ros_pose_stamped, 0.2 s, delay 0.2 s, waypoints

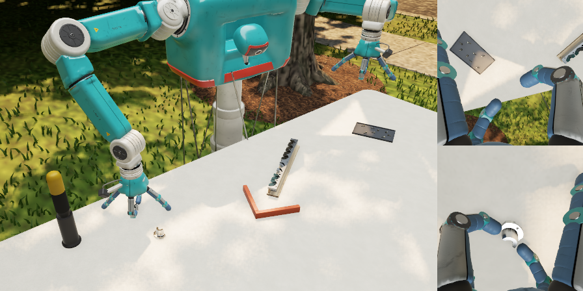R 259 -527 8, 0 0 -100, -79 61 0, 31, tips 0 -23 110, 92 0 112, 0 22 110, -90 0 113. L 377 270 264, 0 0 -100, 48 -88 0, 37, tips 0 25 111, 95 0 110, 0 -25 111, -96 0 109. Base. Camera 1056 -825 734, -68 50 -53, 59 81 0
right_pose: {position: {x: 0.2595, y: -0.5272, z: 0.0085}, orientation: {x: 0.441, y: -0.898, z: 0.000, w: 0.002}}
right_gripper: {position: 0.0314}
right_thumb: {thumb_x: 0.0000, thumb_y: -0.0230, thumb_z: 0.1103}
right_index: {index_x: 0.0921, index_y: 0.0000, index_z: 0.1122}
right_middle: {middle_x: 0.0000, middle_y: 0.0219, middle_z: 0.1097}
right_ring: {ring_x: -0.0903, ring_y: 0.0000, ring_z: 0.1131}
left_pose: {position: {x: 0.3772, y: 0.2703, z: 0.2638}, orientation: {x: -0.969, y: -0.245, z: -0.003, w: 0.001}}
left_gripper: {position: 0.0370}
left_thumb: {thumb_x: 0.0000, thumb_y: 0.0252, thumb_z: 0.1113}
left_index: {index_x: 0.0951, index_y: 0.0000, index_z: 0.1096}
left_middle: {middle_x: 0.0000, middle_y: -0.0252, middle_z: 0.1111}
left_ring: {ring_x: -0.0956, ring_y: 0.0000, ring_z: 0.1085}
base: {forward: 0.0000, left: 0.0000, turn_left: 0.000}

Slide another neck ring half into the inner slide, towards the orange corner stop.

right_pose: {position: {x: 0.2596, y: -0.5274, z: 0.0089}, orientation: {x: 0.440, y: -0.898, z: 0.000, w: 0.002}}
right_gripper: {position: 0.0247}
right_thumb: {thumb_x: 0.0000, thumb_y: -0.0196, thumb_z: 0.1105}
right_index: {index_x: 0.0911, index_y: 0.0000, index_z: 0.1122}
right_middle: {middle_x: 0.0000, middle_y: 0.0184, middle_z: 0.1096}
right_ring: {ring_x: -0.0882, ring_y: 0.0000, ring_z: 0.1147}
left_pose: {position: {x: 0.3776, y: 0.2699, z: 0.2635}, orientation: {x: -0.970, y: -0.242, z: -0.001, w: 0.003}}
left_gripper: {position: 0.0367}
left_index: {index_x: 0.0962, index_y: 0.0000, index_z: 0.1085}
left_middle: {middle_x: 0.0000, middle_y: -0.0244, middle_z: 0.1110}
left_ring: {ring_x: -0.0949, ring_y: 0.0000, ring_z: 0.1094}
